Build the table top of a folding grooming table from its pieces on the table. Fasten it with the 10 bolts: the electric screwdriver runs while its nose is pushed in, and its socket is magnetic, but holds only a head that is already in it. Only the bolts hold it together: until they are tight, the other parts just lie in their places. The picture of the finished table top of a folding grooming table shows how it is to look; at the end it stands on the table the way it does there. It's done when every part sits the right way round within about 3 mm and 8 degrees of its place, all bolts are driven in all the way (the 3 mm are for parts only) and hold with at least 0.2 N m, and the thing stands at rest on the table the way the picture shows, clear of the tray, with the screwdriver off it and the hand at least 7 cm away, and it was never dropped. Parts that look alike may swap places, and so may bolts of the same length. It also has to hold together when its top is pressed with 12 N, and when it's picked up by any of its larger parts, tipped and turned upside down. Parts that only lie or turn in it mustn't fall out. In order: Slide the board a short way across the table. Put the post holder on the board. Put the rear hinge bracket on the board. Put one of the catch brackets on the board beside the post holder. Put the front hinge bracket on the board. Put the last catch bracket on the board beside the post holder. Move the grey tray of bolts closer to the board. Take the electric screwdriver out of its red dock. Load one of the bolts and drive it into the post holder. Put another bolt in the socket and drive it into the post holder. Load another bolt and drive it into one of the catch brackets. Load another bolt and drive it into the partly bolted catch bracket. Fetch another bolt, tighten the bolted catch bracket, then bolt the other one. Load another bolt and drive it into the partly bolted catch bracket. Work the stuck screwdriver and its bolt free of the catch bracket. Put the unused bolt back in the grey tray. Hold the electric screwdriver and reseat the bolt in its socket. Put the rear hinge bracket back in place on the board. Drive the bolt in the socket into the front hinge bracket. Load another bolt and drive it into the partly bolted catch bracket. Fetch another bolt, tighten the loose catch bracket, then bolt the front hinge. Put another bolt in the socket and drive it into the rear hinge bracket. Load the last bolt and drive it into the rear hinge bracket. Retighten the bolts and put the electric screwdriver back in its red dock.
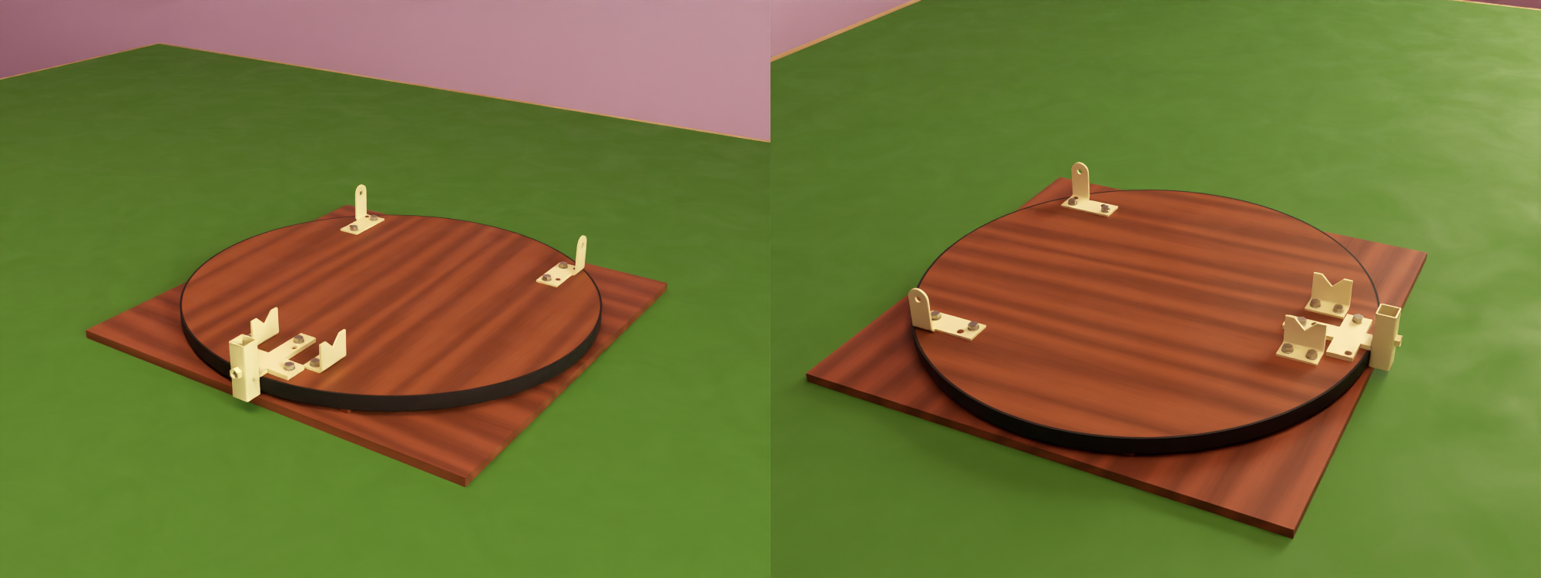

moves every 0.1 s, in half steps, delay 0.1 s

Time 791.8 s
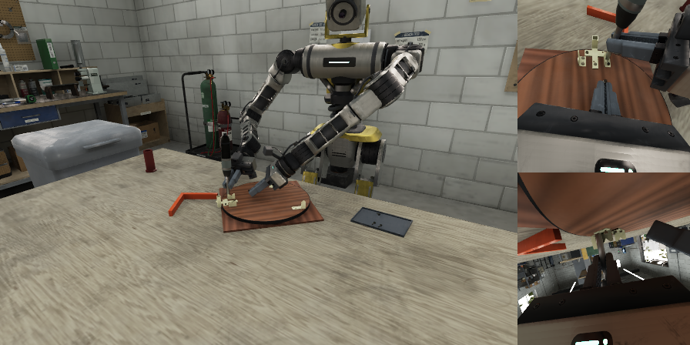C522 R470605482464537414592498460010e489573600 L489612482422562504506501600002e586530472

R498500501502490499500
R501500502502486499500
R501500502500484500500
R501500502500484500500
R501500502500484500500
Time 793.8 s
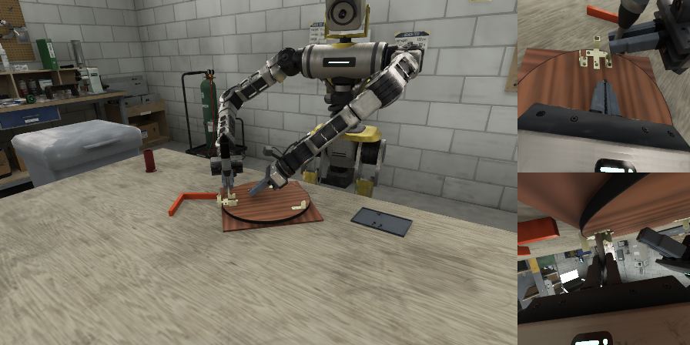C522 R471605482511537408599498511011e469552597 L489612482422563504506501600002e586530472

hold
hold
hold
hold
hold
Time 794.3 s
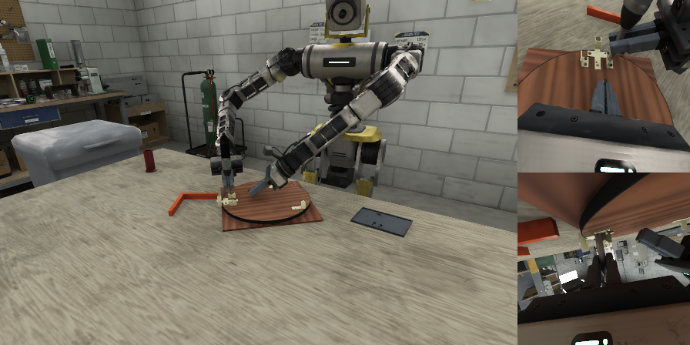C522 R472605482511537408599498511011e469552597 L489612482422562504506501600002e586530472

hold
hold
hold
hold
hold
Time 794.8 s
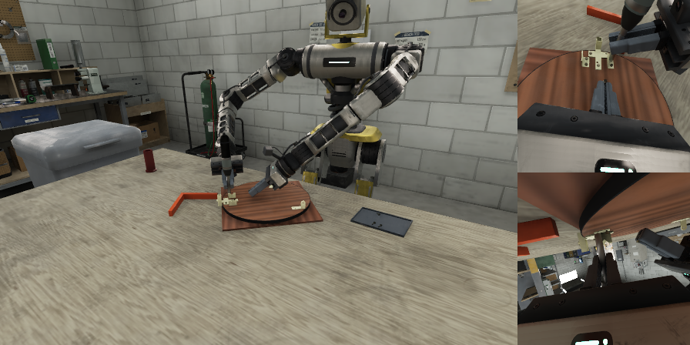C522 R472605482511537408599499511011e469552597 L489612482422562504506501600002e586530472

hold
hold
hold
hold
hold
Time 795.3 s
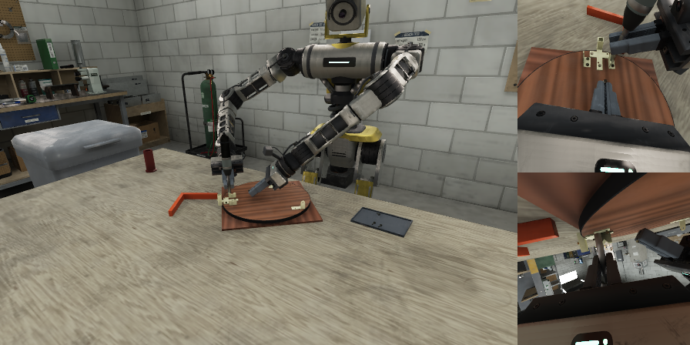C522 R472605482511537408599498511011e468552597 L489612482422562504506501600002e586530472

hold
hold
hold
hold
R499498498500498500500
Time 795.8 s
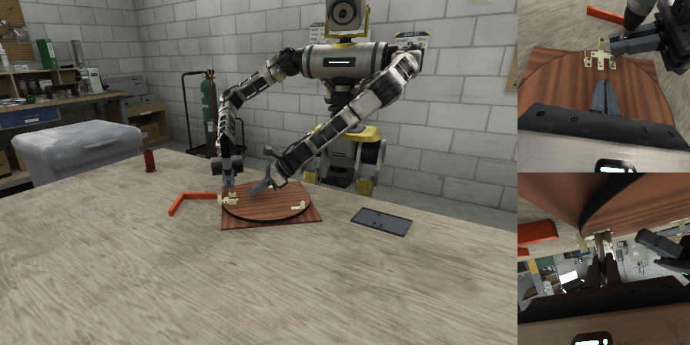C522 R472605482511537408599498511011e469552597 L489612482422562504506501600002e586530472

R499498498500496500500
R499498498501492502500
R500498500501488502500
R500498500502484499500
R500498500502482499500
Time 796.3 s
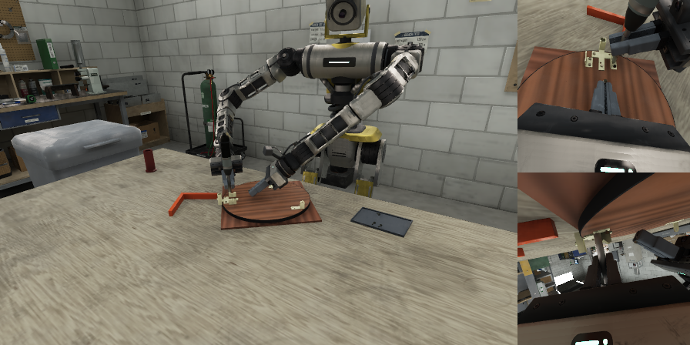C522 R472605482517537409598498517011e468550596 L489612482422562504506501600002e586530472

R500498500500482500500
R498498501501482502500
R498498501501482502500
R500498500501482502500e491484477
R499498498501482502500
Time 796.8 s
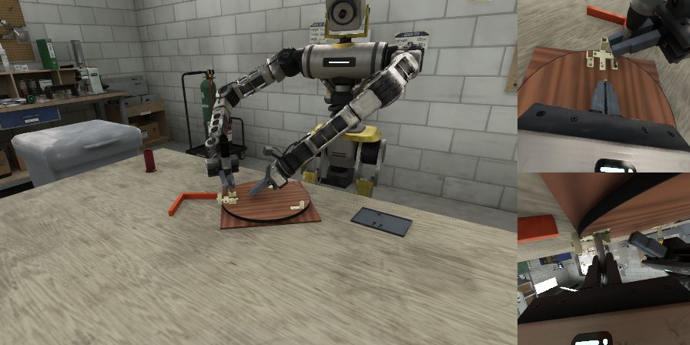C522 R473605483532537413594497534011e465547591 L489612482422562504506501600002e586530472

R497498500500482500500
R497498500500482500500
R497498500501482502500
R496498501501482502500
R494498499501482502500
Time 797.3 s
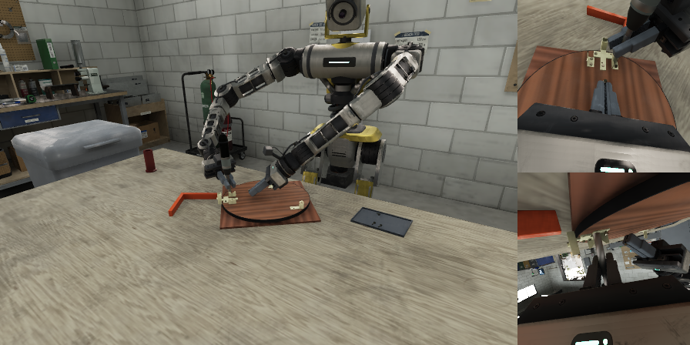C522 R474605483547537420587497550011e465546585 L489612482422562504506501600002e586530472

R494498499501484502500
R494498499501484502500
R494498499501482502500
R494498499501482502500
R494498499501484502500
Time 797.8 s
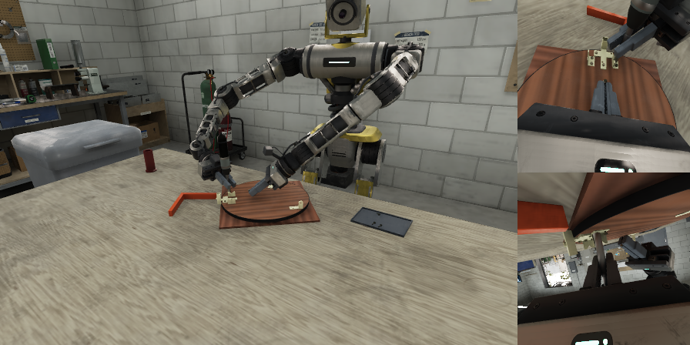C522 R474605483560537429577498564011e465546578 L489612482422562504506501600002e586530472

R497498500501486502500
R496498501501490502500
R494498499500492500500
hold
hold
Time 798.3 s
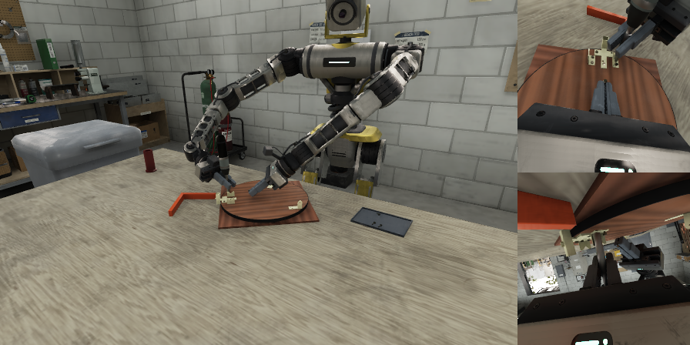C522 R474605484568537437569498572011e467547572 L489612482422562504506501600002e586530472

hold
hold
hold
hold
hold
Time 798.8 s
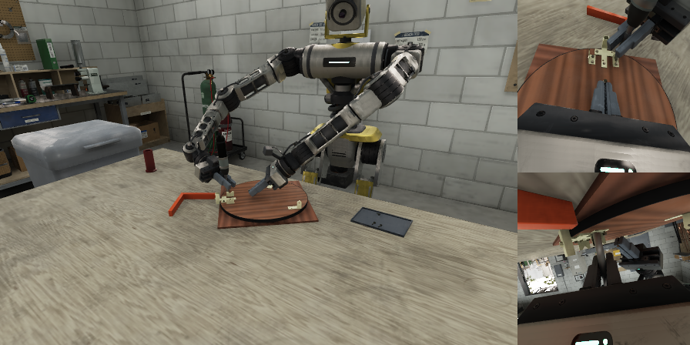C522 R474605484568536437569498573011e467547572 L489612482422562504506501600002e586530472

hold
hold
hold
hold
hold
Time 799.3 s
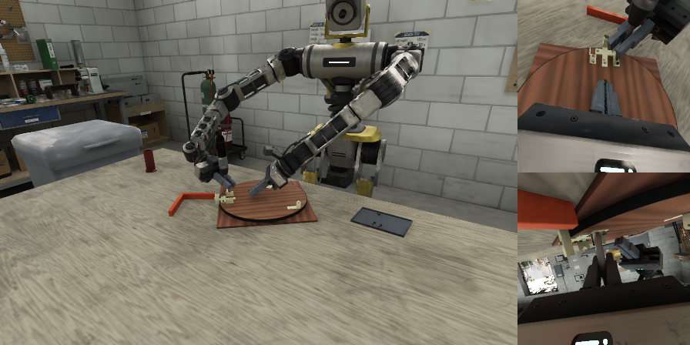C522 R474605484568537437569498573011e467547572 L489612482422562504506501600002e586530472

hold
hold
hold
hold
hold
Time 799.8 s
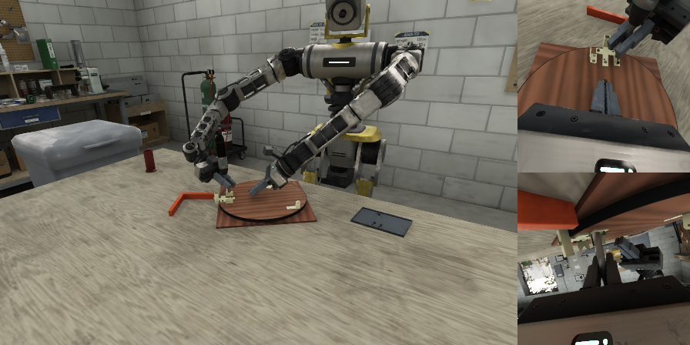C522 R474605484568536437569498573011e467547572 L489612482422562504506501600002e586530472

hold
hold
hold
hold
hold
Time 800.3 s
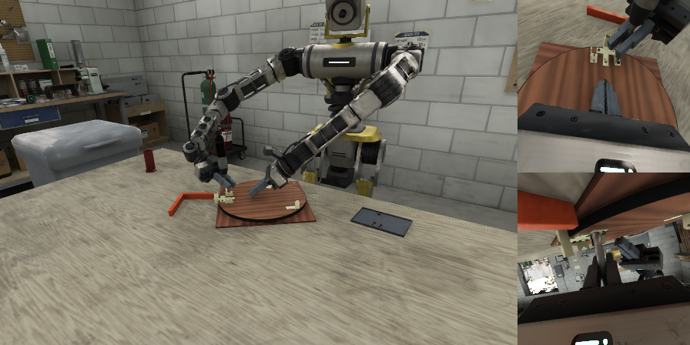C522 R474605484568537437569497573011e467547572 L489612482422562504506501600002e586530472

R499496498501500502500
hold
hold
hold
hold
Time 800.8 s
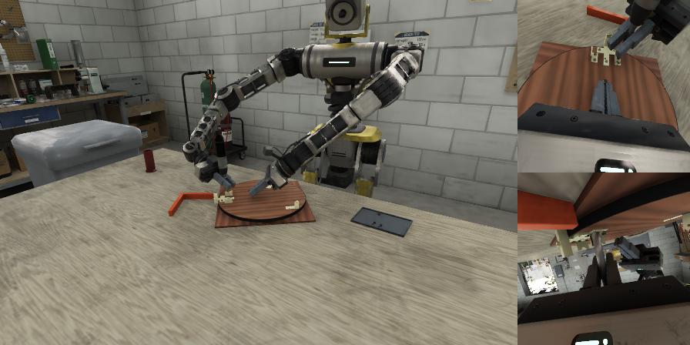C522 R474605484568537437569498573011e467547572 L489612482422562504506501600002e586530472

hold
hold
hold
hold
hold
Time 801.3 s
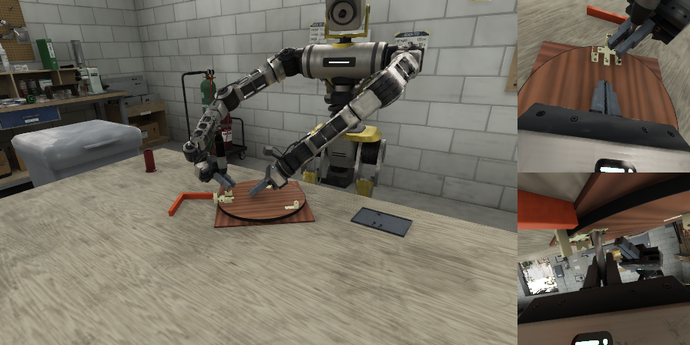C522 R474605484568537437569498573011e467547572 L489612482422562504506501600002e586530472

hold
hold
R497498500
hold
hold
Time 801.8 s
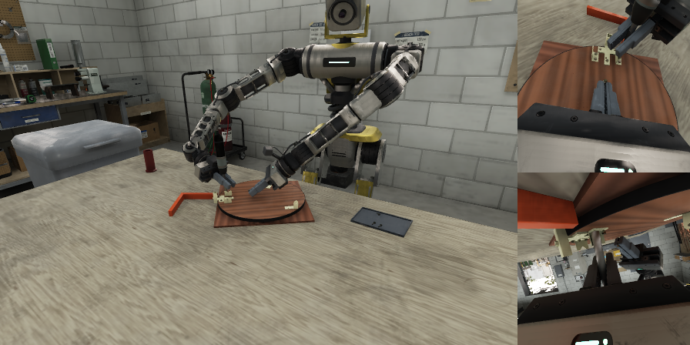C522 R474605484568537437569498573011e467547572 L489612482422562504506501600002e586530472

hold
hold
hold
hold
hold
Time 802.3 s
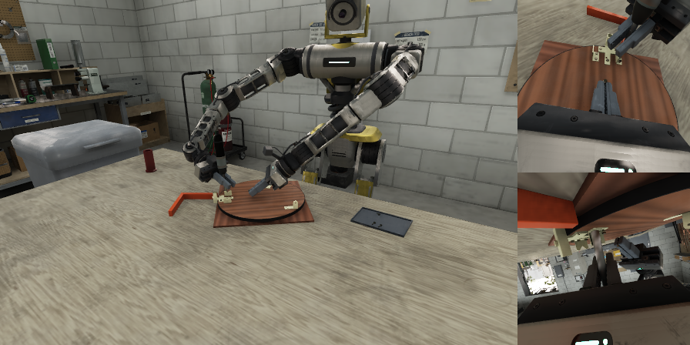C522 R474605484568537437569498573011e467547572 L489612482422562504506501600002e586530472

hold
hold
hold
hold
hold
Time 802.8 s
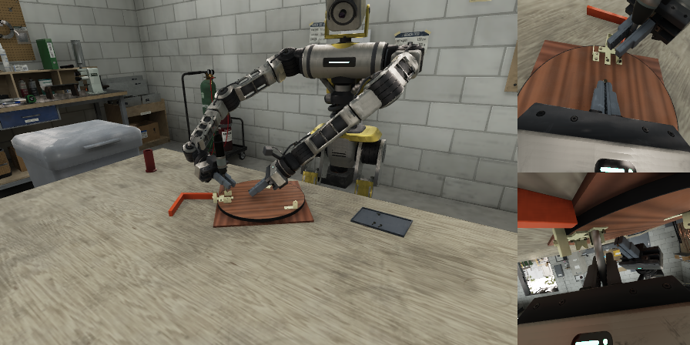C522 R474605484568537437569498573011e467547572 L489612482422562504506501600002e586530472

hold
hold
hold
hold
hold
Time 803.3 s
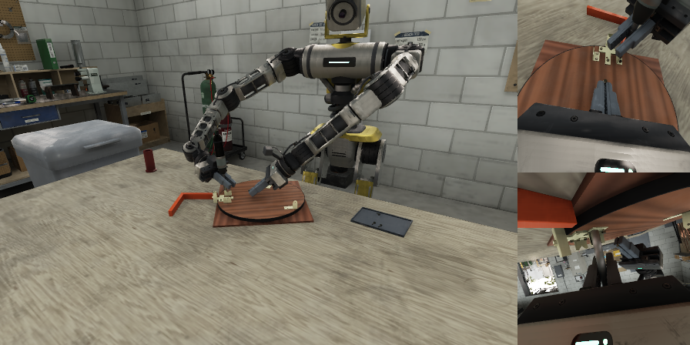C522 R474605484568537437569497573011e467547572 L489612482422562504506501600002e586530472

hold
hold
hold
hold
R494498499
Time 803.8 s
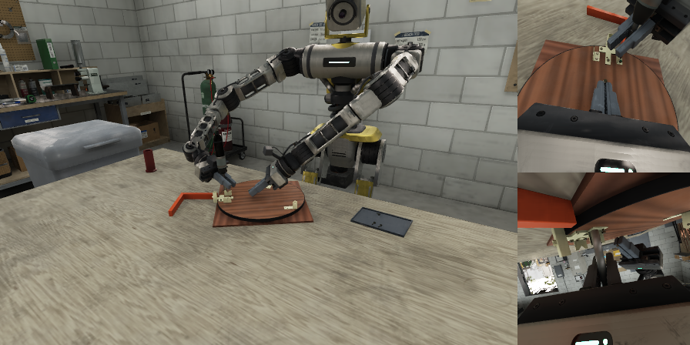C522 R475605484568537437569498573011e467547572 L489612482422562504506501600002e586530472

R494496499
R494494499
R494492499
R494490499
hold
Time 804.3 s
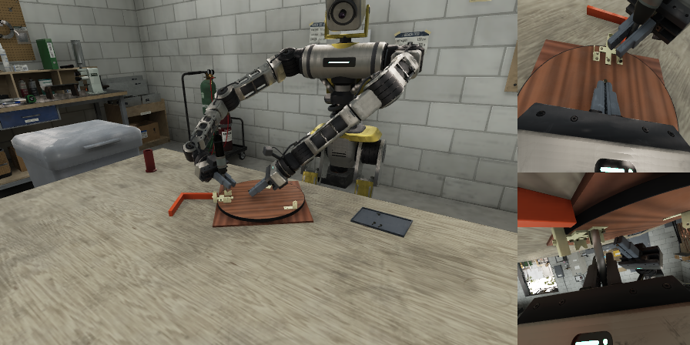C522 R475605484568537437569497573011e466547572 L489612482422562504506501600002e586530472

hold
hold
hold
hold
hold
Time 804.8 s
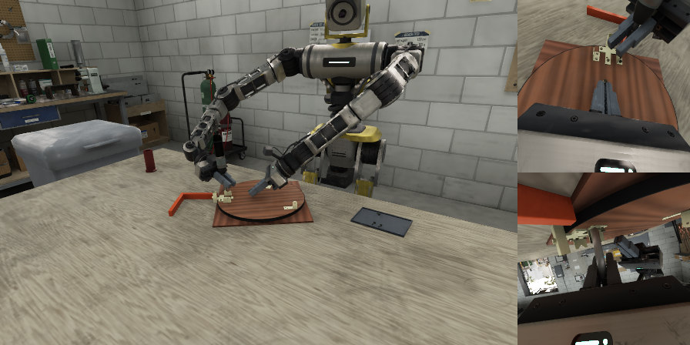C522 R475604484568537437569498573011e466547572 L489612482422562504506501600002e586530472

hold
hold
hold
hold
hold
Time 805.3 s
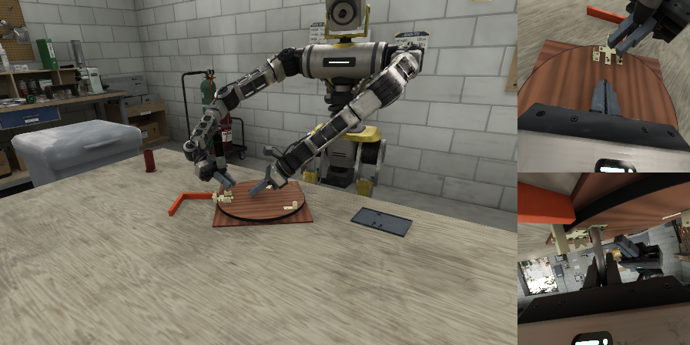C522 R475604483568537437569498573011e466547572 L489612482422562504506501600002e586530472

hold
hold
hold
hold
hold
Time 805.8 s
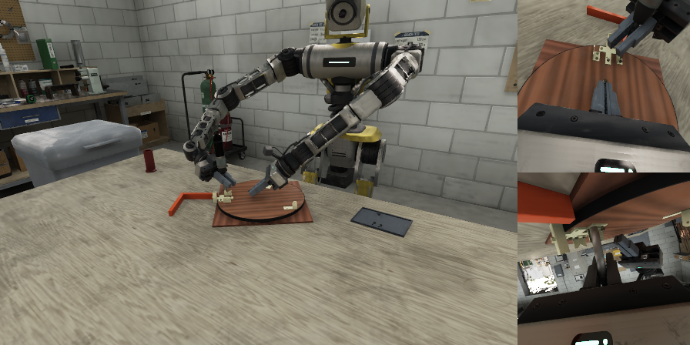C522 R475604483568536437569498573011e466547572 L489612482422562504506501600002e586530472

hold
hold
hold
hold
R493498500
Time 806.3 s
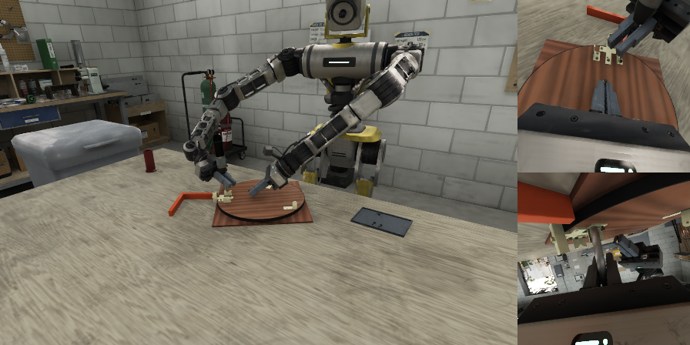C522 R475604483568536437569498573011e466547572 L489612482422562504506501600002e586530472

R493502500
R493504500
R493506500
hold
R494506499
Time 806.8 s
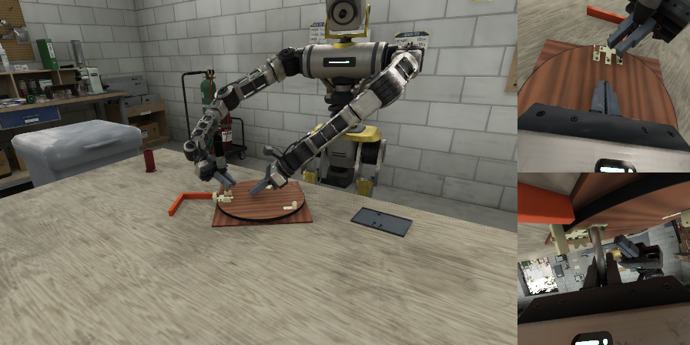C522 R475604483568537437569497573011e466547572 L489612482422562504506501600002e586530472

hold
hold
R493506500
hold
hold
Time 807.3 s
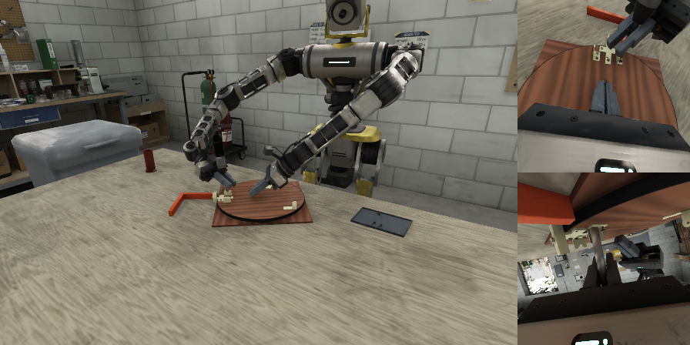C522 R475604483568536437569498573011e467547572 L489612482422562504506501600002e586530472

hold
hold
hold
hold
hold
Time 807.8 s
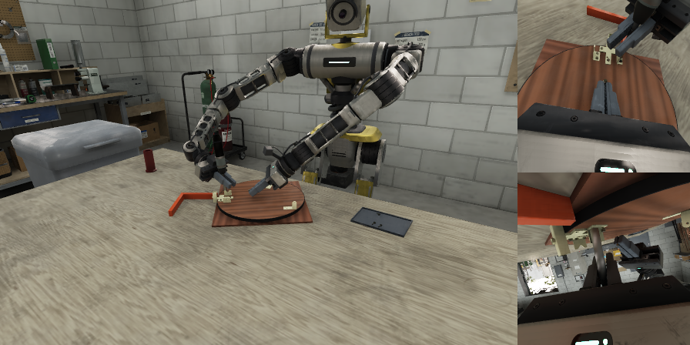C522 R475604483568537437569497573011e467547572 L489612482422562504506501600002e586530472

hold
hold
hold
hold
hold
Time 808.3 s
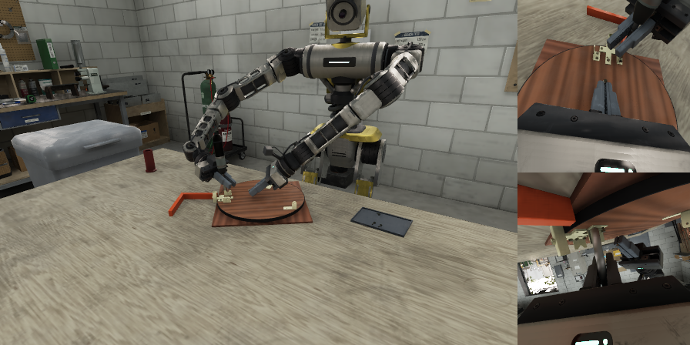C522 R475604483568537437569497573011e467547572 L489612482422562504506501600002e586530472

hold
hold
hold
hold
hold
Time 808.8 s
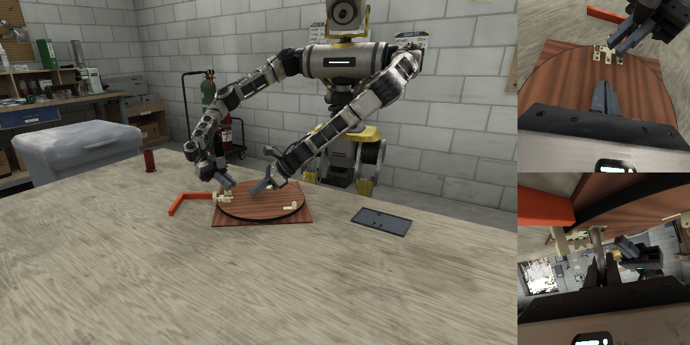C522 R475604483568537437569497573011e467547572 L489612482422562504506501600002e586530472

hold
hold
hold
hold
hold
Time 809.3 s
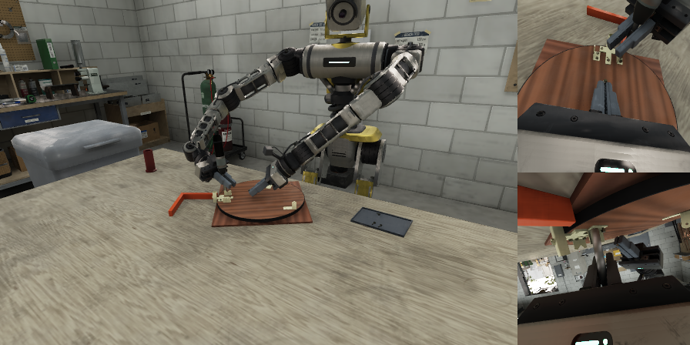C522 R475604483568536437569497573011e467547572 L489612482422562504506501600002e586530472

hold
hold
hold
hold
hold
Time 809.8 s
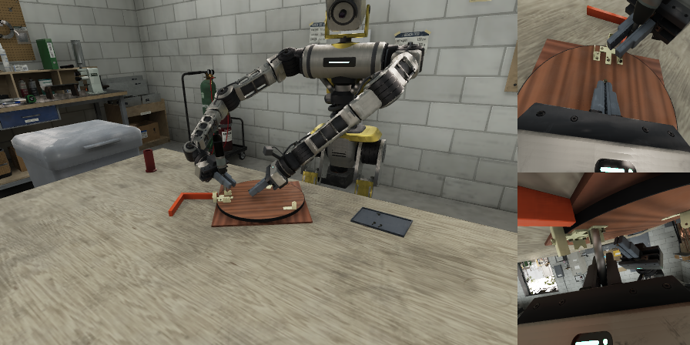C522 R475605484568537437569497573011e467547572 L489612482422562504506501600002e586530472

hold
hold
hold
hold
hold
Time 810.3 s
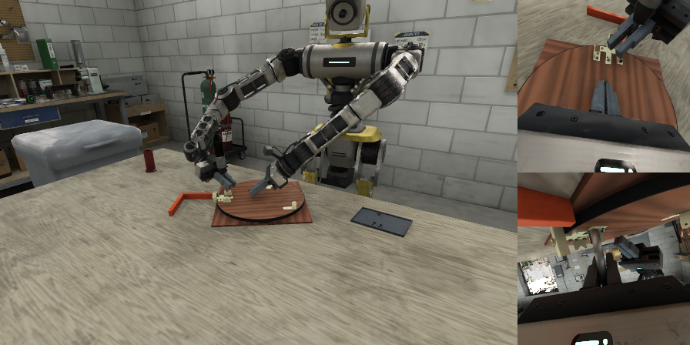C522 R475605484568537437569497573011e467547572 L489612482422562504506501600002e586530472

hold
hold
hold
hold
hold
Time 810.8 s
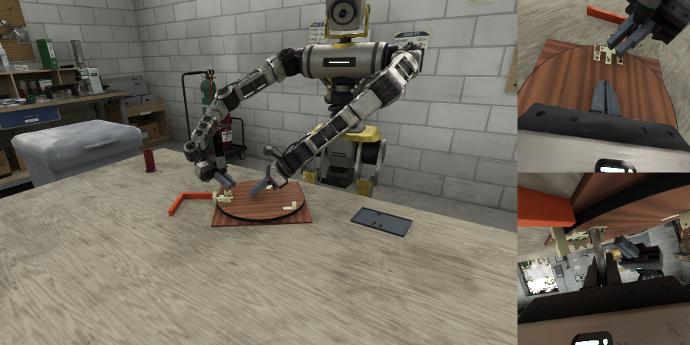C522 R475605484568537437569497573011e467547572 L489612482422562504506501600002e586530472

hold
hold
hold
R494502499501500502507
hold
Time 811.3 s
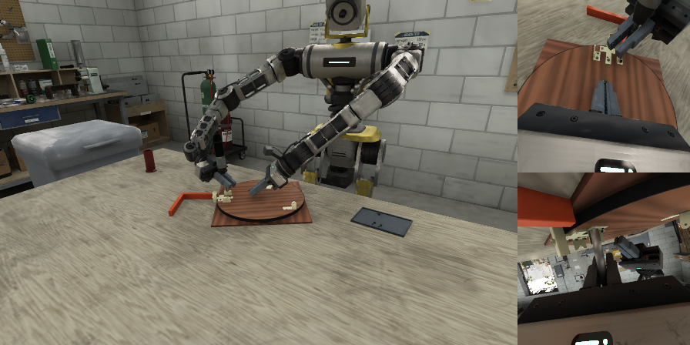C522 R475605484568536437569497573011e467547572 L489612482422562504506501600002e586530472

R493502498501500502518
hold
hold
hold
R501500502500500500514
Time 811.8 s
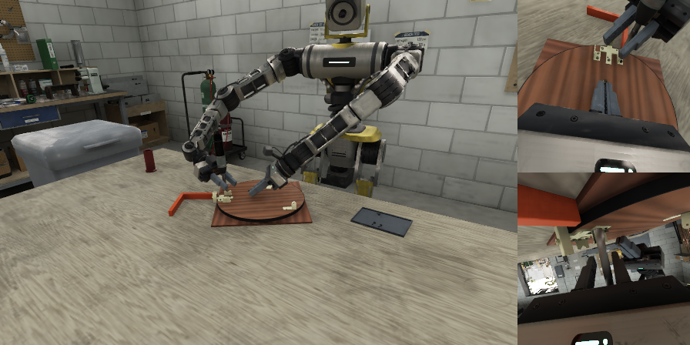C522 R474605483568537437569498573029e467547571 L489612482422562504506501600002e586530472

hold
hold
hold
R500500500500500500503
R498500504
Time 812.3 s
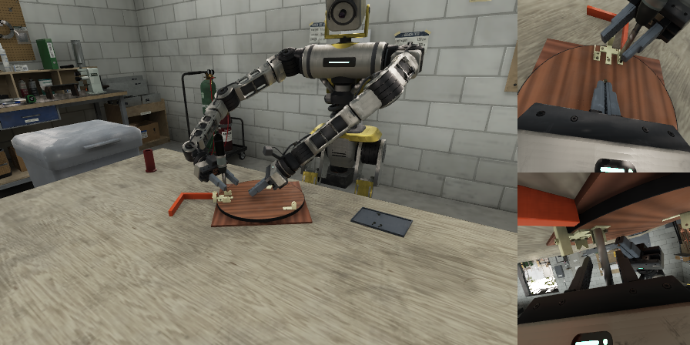C522 R474605483568537437569498573043e467547572 L489612482422562504506501600002e586530472

R493500508
R487498512
R481496519
R475494523
R475494523
